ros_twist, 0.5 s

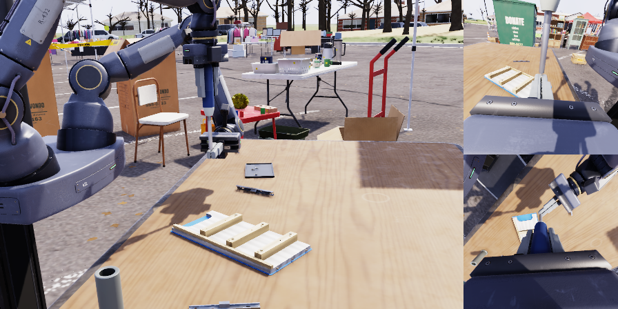R 423 146 1079, 0 0 -100, 59 81 0, 30. L 424 153 911, 0 -100 -9, -100 0 0, 1. Base. Camera 738 -965 1231, -22 94 -27, 98 22 -4

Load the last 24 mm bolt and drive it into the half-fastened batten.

right_twist: {linear: {x: 0.000, y: 0.000, z: 0.000}, angular: {x: 0.00, y: 0.00, z: 0.00}}
right_gripper: {position: 0.000}
left_twist: {linear: {x: 0.000, y: 0.001, z: -0.001}, angular: {x: 0.00, y: 0.00, z: 0.00}}
left_gripper: {position: 0.012}
cmd_vel: {linear: {x: 0.000, y: 0.000}, angular: {z: 0.000}}
